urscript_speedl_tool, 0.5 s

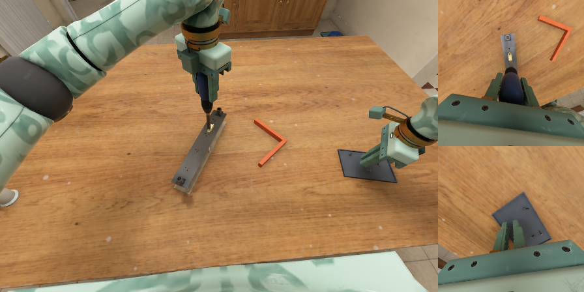R 418 459 248, -10 99 4, 49 1 87, 11. L -31 304 352, 1 100 0, 74 0 -68, 37. Base. Camera 512, 0 84 54, 100 0 0

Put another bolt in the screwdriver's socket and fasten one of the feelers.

speedl(in_tool([-0.040, 0.012, 0.043, -0.01, -0.16, 0.01]), a=5) # right
rq_move(230) # right
speedl(in_tool([0.000, 0.000, 0.000, 0.00, 0.00, 0.00]), a=5) # left
rq_move(193) # left
set_base([0.000, 0.000, 0.000])
